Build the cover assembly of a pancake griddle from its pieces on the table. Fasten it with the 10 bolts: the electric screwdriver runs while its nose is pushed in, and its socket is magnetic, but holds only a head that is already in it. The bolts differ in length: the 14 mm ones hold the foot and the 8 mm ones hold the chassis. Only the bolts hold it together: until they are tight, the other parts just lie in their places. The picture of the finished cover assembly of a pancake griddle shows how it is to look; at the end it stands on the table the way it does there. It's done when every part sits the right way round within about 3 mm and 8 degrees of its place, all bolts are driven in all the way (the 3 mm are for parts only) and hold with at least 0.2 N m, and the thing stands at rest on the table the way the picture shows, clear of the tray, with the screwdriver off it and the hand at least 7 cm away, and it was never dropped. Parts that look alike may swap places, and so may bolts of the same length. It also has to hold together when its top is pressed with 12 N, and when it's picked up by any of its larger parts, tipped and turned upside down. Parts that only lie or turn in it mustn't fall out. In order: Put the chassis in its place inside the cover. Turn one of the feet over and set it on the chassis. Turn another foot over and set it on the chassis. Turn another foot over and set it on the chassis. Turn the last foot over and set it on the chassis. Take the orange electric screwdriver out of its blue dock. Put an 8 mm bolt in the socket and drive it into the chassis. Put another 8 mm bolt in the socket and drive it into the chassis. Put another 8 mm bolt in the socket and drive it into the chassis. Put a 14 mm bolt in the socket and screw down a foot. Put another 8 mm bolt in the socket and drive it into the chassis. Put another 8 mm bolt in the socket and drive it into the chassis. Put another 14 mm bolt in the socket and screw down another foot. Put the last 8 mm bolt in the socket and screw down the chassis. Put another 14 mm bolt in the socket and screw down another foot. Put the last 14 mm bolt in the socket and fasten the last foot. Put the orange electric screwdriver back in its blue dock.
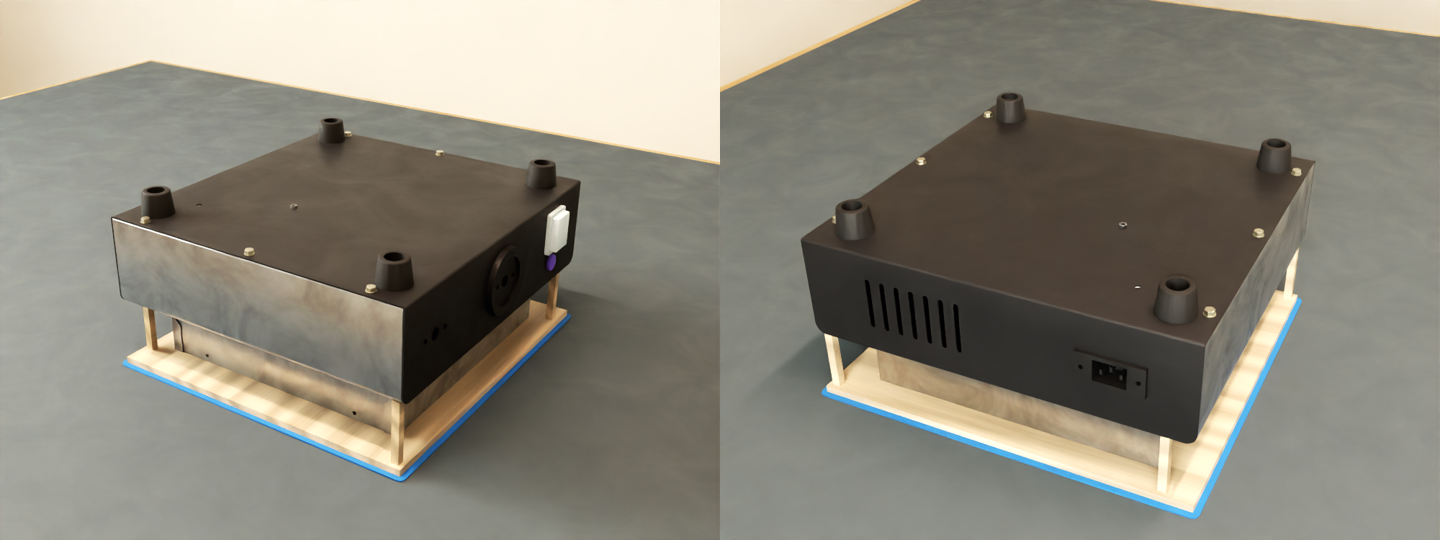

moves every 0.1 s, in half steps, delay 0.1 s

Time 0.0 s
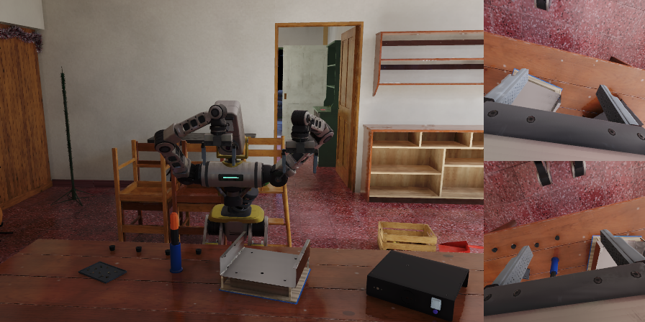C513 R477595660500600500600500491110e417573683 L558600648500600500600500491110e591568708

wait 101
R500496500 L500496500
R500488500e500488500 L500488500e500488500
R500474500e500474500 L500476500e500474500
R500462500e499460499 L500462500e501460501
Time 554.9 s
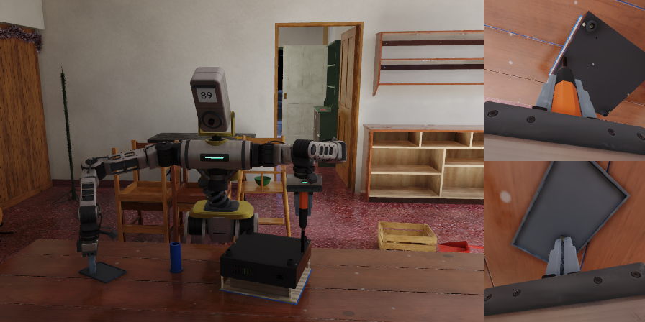C513 R365677588500600499526499404002e349597654 L551616566501600500400501507027e588575626

hold
hold
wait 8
R500500500
R500494500 L500508500
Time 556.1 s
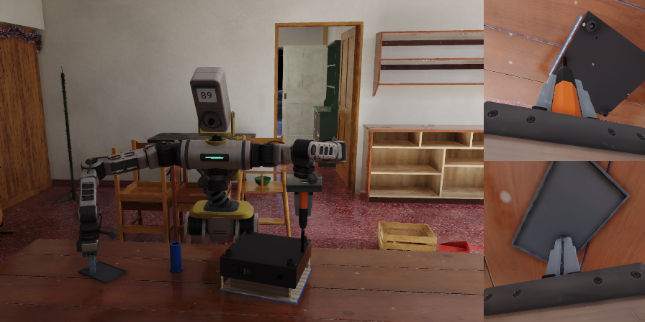C513 R365677588500600499526499404002e349597654 L551616566501600500400501507027e588575626

R503484500500502497500 L500512500
R517468503497504492500
R538458507497506483500 L501512501
R568454514494508472500
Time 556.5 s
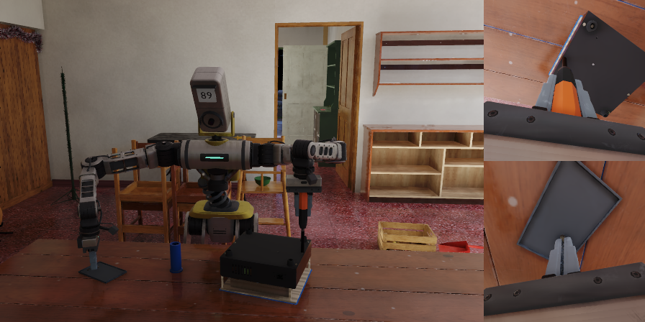C513 R367674589502600498525498403002e348596656 L550616566501600500400501507027e588575626

R590456520493512462500
R602462526492514455500
R606468530493516450500
R609468530495516449500
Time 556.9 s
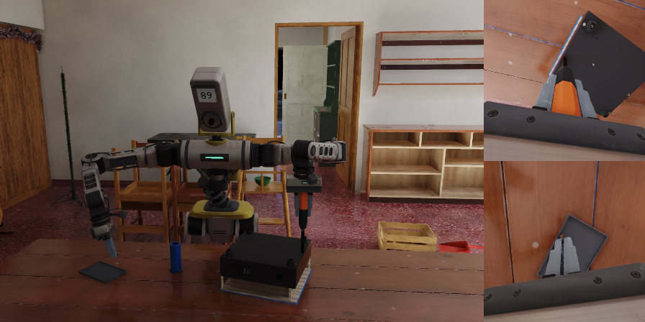C513 R387664594531595491513486402002e346594663 L551616566501600499400501506027e588575626

R612466530495514449500
R614464530497514449500
R613464532499512448500
R607466532499512448500
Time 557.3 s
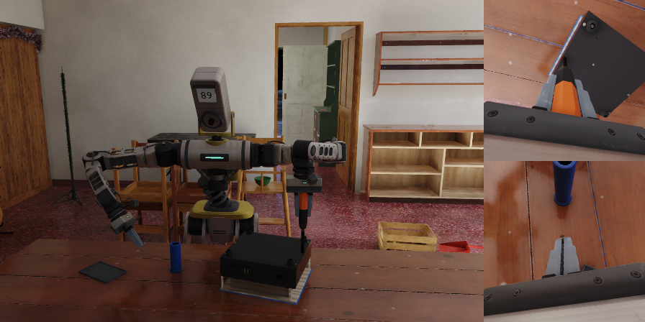C513 R408657600558580484498482402002e345593670 L551616566501600499400501506027e588575626

R603470533499512448500
R606474536500510446500
R607476534500508446500e504524487
R606478533502506448500
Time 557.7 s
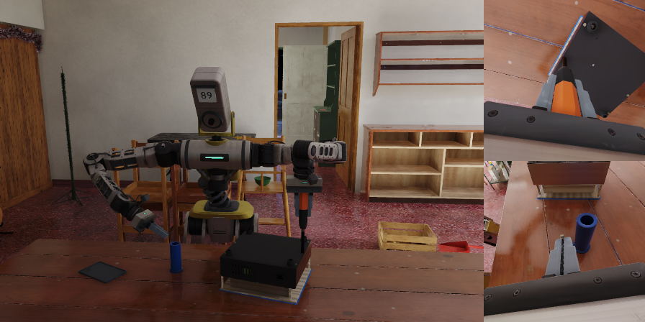C513 R430651607583552478484485402002e345595672 L551617566501600499400501505027e588575626

R603480530502506448500
R599482529503506449500
R586484524503504455500
R564490516502502465500
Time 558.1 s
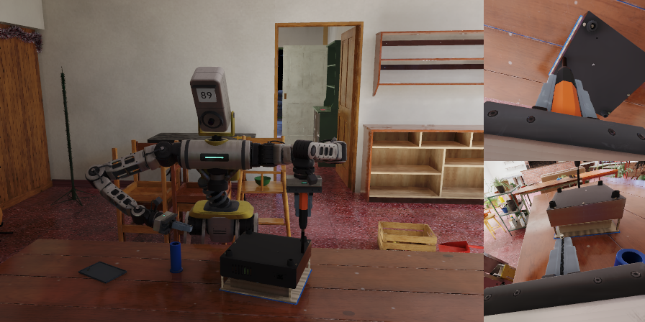C513 R455646615596514474475496403002e348608668 L551617566501600499400501506027e588575626

R541498510500502477500
R518500504500500489500e510524496
hold
hold
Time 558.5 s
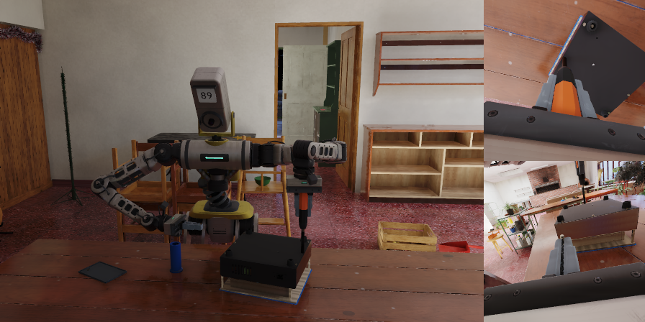C513 R462645616597500474474500403002e353620669 L551617566501600499400501506027e588576626

hold
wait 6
L500506500
L500504500
L499496499
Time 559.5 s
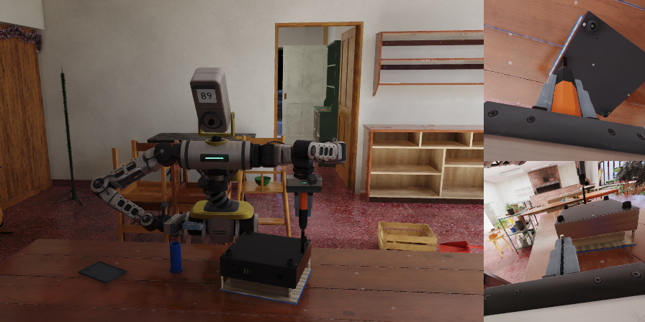C513 R462645616597500474474500403002e352620668 L551616566501600499400501506027e588576626

L499488499
R503502500 L497474500
R504500499 L496454501
R513500499 L484450510
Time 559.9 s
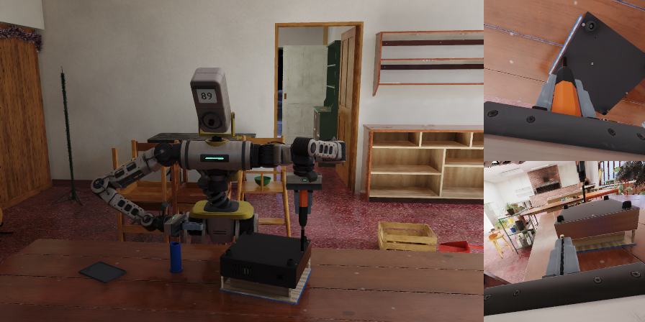C513 R462645616597500474474500403002e353620668 L550614566501600500400501506027e587575625

R524502496 L469458520
R537500492 L449470534
R547498488 L433482546
R551498486 L423492553
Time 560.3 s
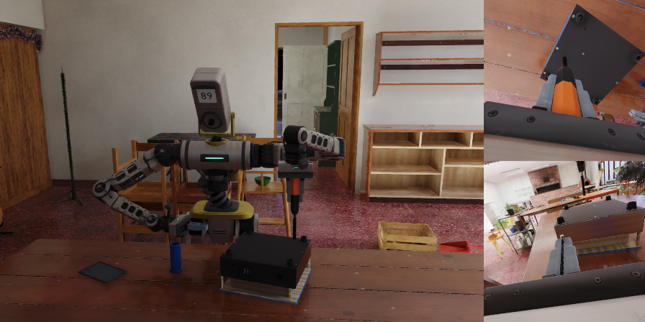C513 R468645615597500474474500403002e355624665 L542605571501600500400501507027e586572624

R548502486 L419494558
R540502489 L415494556e480482486
R530502493 L412496553
R517500497 L415496550
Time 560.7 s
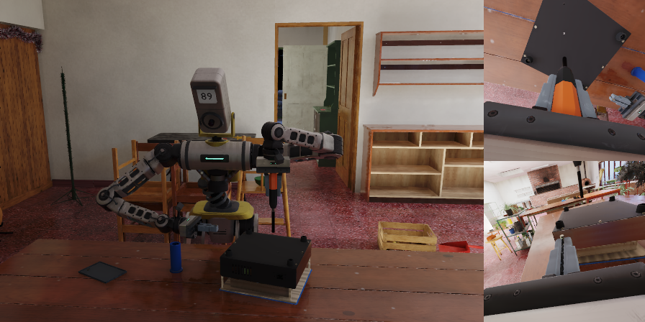C513 R478645612597500474474500403002e361630658 L525604583501600500400501507027e583569622

L419492552
R500500500 L422492552
L421494551
L418494551
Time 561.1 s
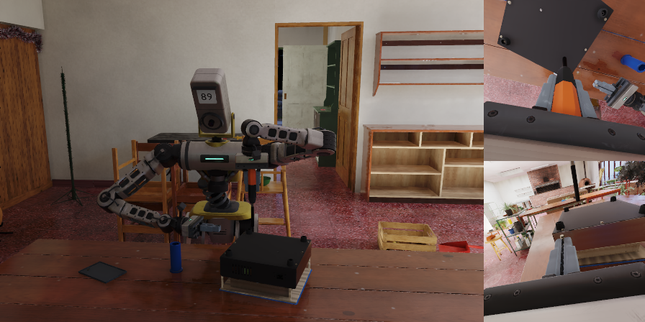C513 R480645612597500474474500403002e362632657 L510603593501600500400501507027e575565616

L413492552e438464471
L415494553
L421496556
L429500551
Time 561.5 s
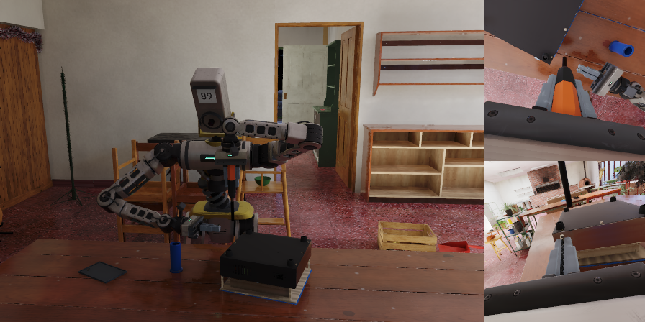C513 R479645612597500474474500403002e362631657 L489602605501600500400501507027e562558610

L440500539
L456500527
L474500517
L489500508
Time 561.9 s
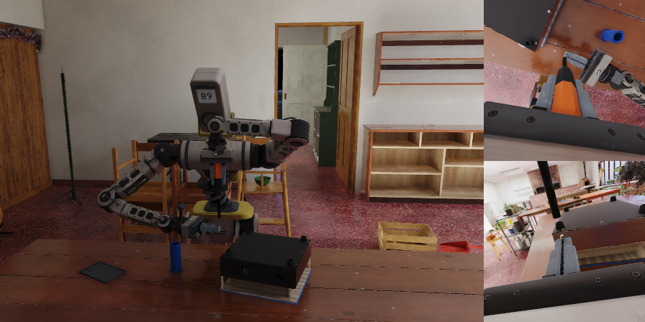C513 R479645612597500474474500403002e363631657 L479602613501600500400501507027e550554607

hold
L500498500
hold
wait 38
R500500500500500500509
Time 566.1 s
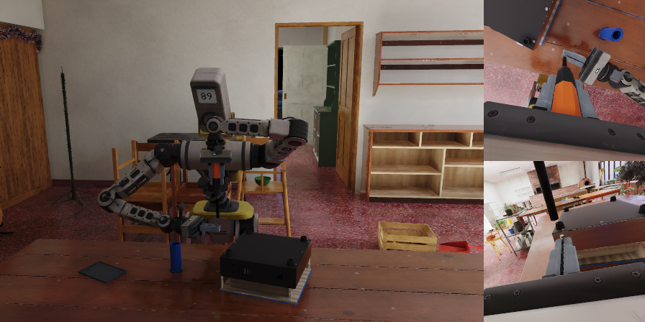C513 R479645612597500474474500403002e362631657 L477602614501600500400501507027e548553607

hold
hold
hold
hold
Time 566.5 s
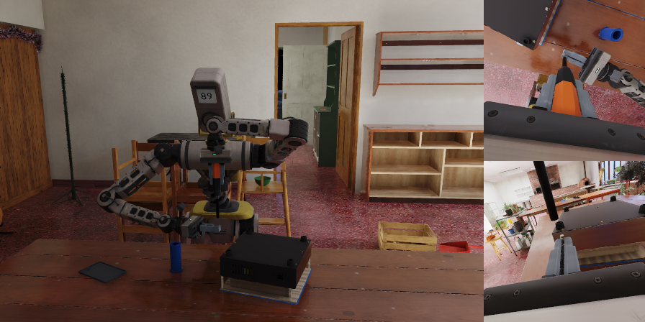C513 R479645612597500474474500403003e362631657 L477602614501600500400501507027e548553607

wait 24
L499504499
L499512496
L499518496
L500522497
L499522499
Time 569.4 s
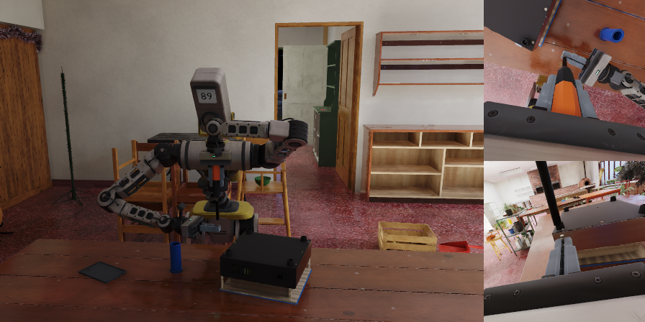C513 R479645612597500474474500403003e362631657 L477605613501600500400501507027e548555606

L500518500
L500514500
L500512500
hold
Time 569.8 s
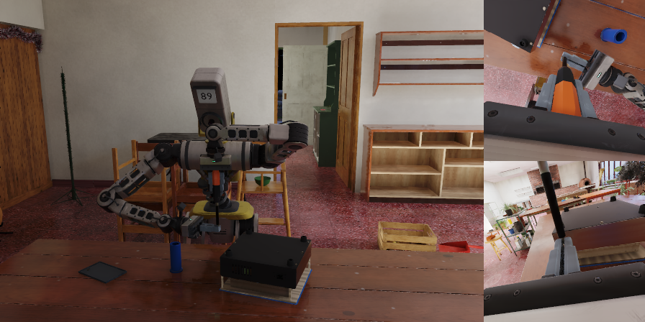C513 R479646612597500474474500403003e362631657 L477609613501600500400501507027e548556605

R500496500500500500509 L503504500
L504498501
L506492500
L504494499
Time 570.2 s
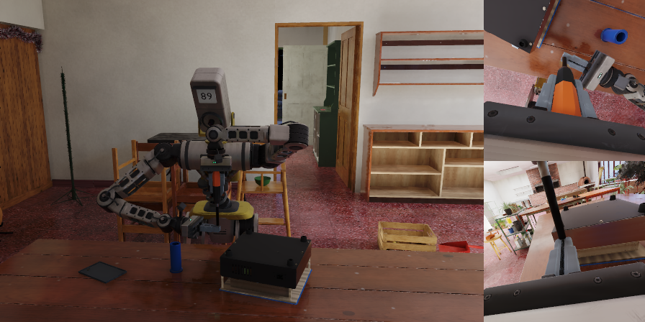C513 R479646612597501474474500403003e362631657 L477610613500600500400500507027e549557605

L504500499
L503506500
L501510501
L499512501
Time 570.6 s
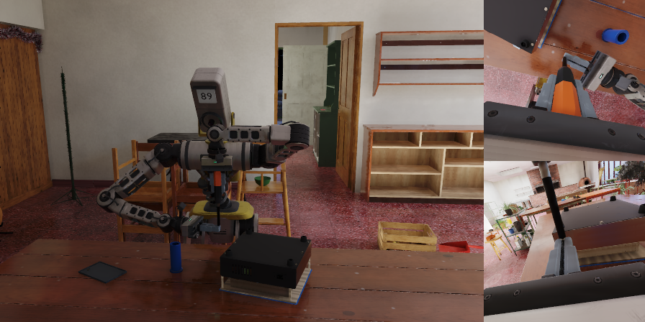C513 R479645612597501474474500403003e362631657 L478610613500600500400500507027e550557605

L500512500
L500510500
hold
L500504500
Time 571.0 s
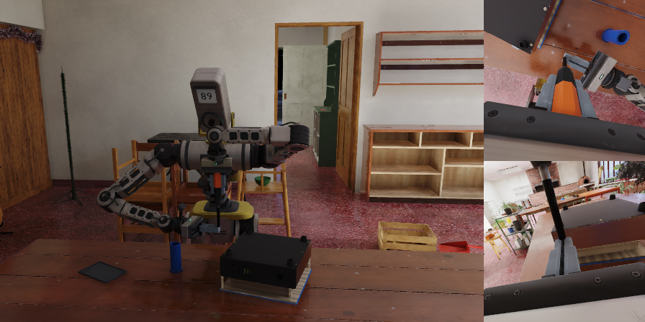C513 R479646612596501474474500404003e362631657 L478611613500600500400500507027e550558605

L500500500
L500498500
L500496500
hold
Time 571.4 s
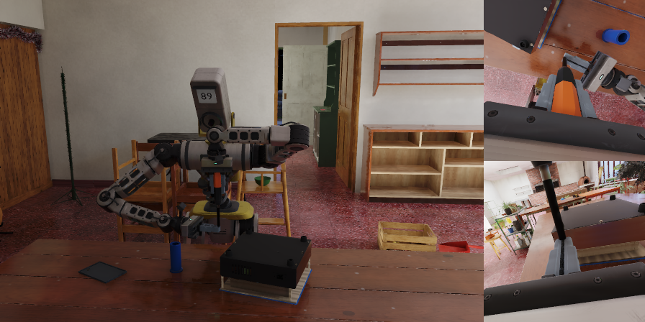C513 R479646612597501474474500403003e362631657 L478611613501600500400501506027e549557605

L500500500
hold
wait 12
R500500500500500500514
R500500500500500500505 L500498500
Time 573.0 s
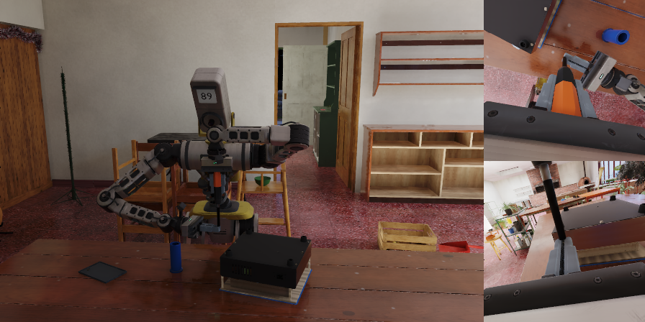C513 R479645612597501474474500403003e362631657 L478610613501600500400501507027e549557605

R500500500500500500497
R500500500500500500497
R500500500500500500497
R500500500500500500497
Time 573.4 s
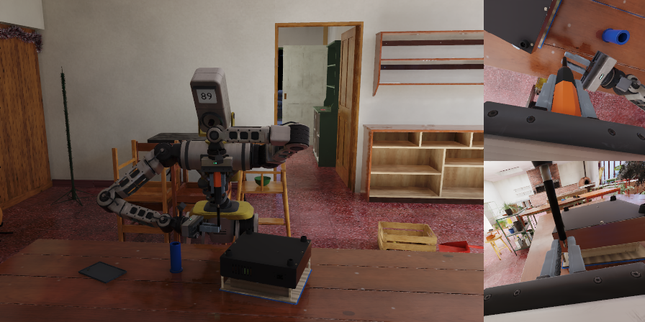C513 R479645612597501474474500403007e362631657 L478610613501600500400501507027e549557605

R500500500500500500497 L500498500
hold
R500500500500500500509
hold
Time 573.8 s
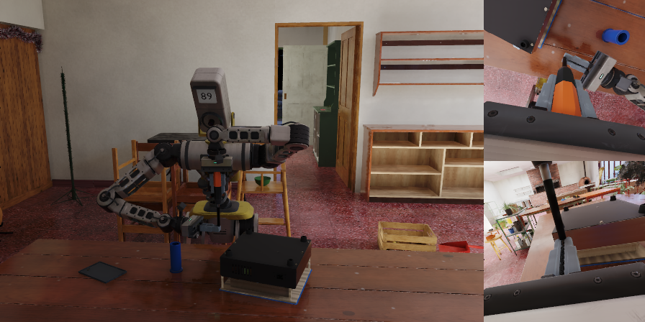C513 R479645612597501474474500403004e362631657 L478610613501600500400501507027e549557605

hold
hold
hold
L501494499
R500500500500500500505 L501490499
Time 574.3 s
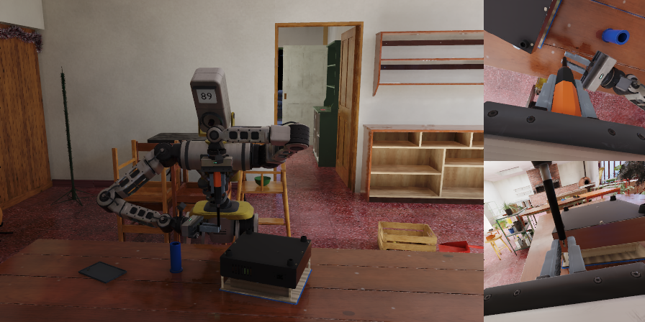C513 R479645612597501474474500403013e362631657 L478610613501600500400501507027e549557605

L501480493
R497500500500500500497 L501470484
R484500504 L507468465
R470500510 L514476444
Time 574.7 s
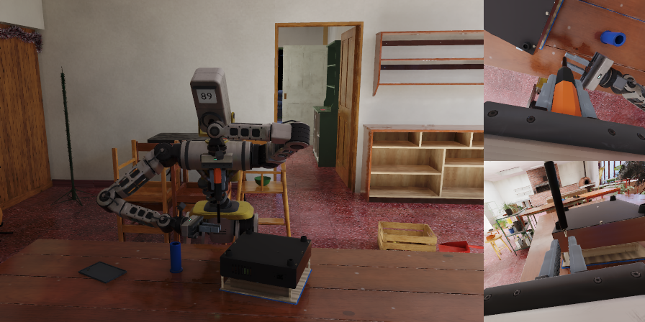C513 R479645612597501474474500403015e362631657 L479605610501600500400501507027e550556606

R446498508506500503500 L522484422
R422496504514500509500 L524490411e514510500
R407496497527502519500 L525496405
R404496488537504526503 L523500407
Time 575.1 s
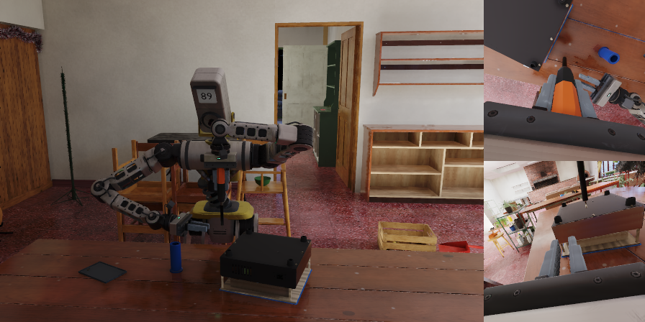C513 R466645613596507474474506404015e355622662 L483602593501600501400501507027e553558606

R404498480542506528500e462388515 L519504411
R407504477542508528497 L516504417
R405514475542512531500 L513506425
R400522473544516533500 L512512435
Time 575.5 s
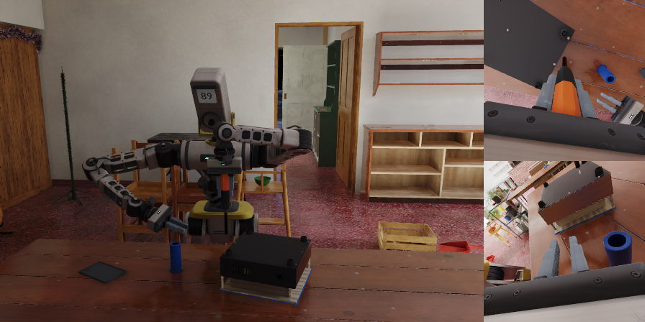C513 R445645609591535476465528410018e346599665 L487603574501600501400501506027e552561604

R395526474545518534509 L510514451
R395524474545522537500 L507512468
R394520473542524537500 L504508482
R390522471539526537497
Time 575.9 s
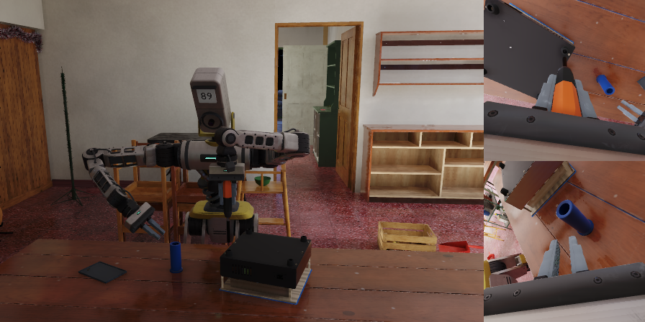C513 R423650604575563479444542429017e344590671 L489606565501600500400501507027e549564602

R387528471538528538496
R390532474535532538500
R393534477532532538497 L500498500
R393534477530534538500
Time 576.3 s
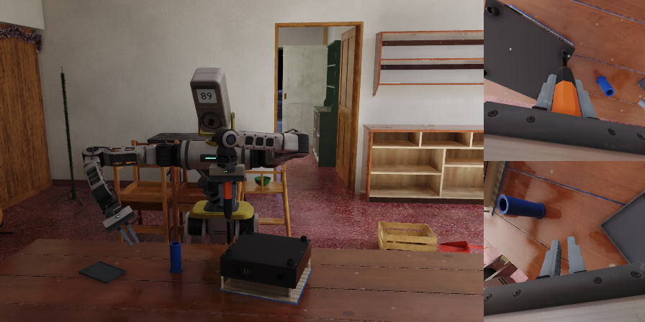C513 R399656598551585485420540455009e344588670 L489607564501600500400501507027e549564602

R394536475527534538500
R393538477524534538500
R395542480521534538500
R404544480517532537500
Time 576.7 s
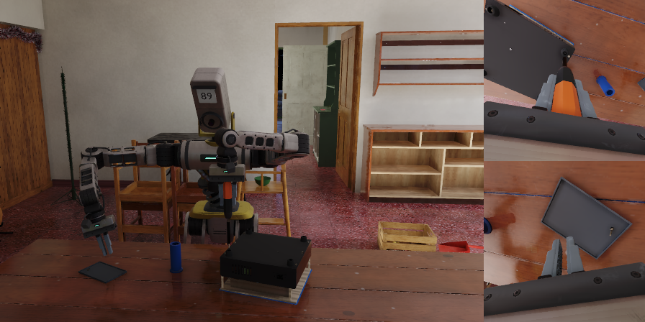C513 R376663593522597494404521484009e345588664 L489607564501600500400501507027e549564602

R421542483513528533505
R445532487508520523500
R469520494504510513500
R487510499501504507497
